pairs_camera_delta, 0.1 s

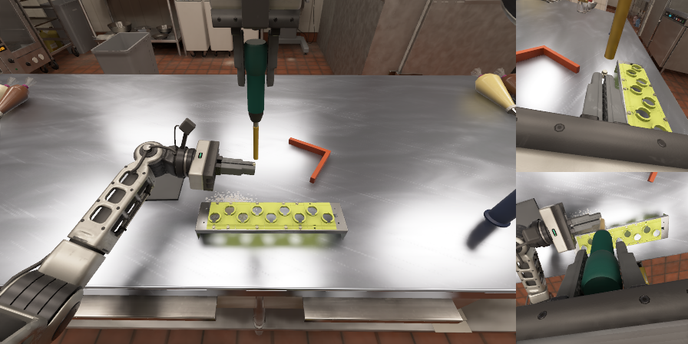R -3 -151 363, -1 69 72, 100 1 0, 34. L -18 -8 505, 99 9 8, 0 71 -71, 2. Base. Head 0 45. Camera 449, 0 -71 -71

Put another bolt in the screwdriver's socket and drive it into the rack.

R: position x=-4 y=+1 z=+0 rotation rx=+0.0 ry=-0.1 rz=+0.0 grip=-10 | L: position x=+0 y=+0 z=+0 grip=+3 | base forward=+0 left=+0 turn_left=+0.0
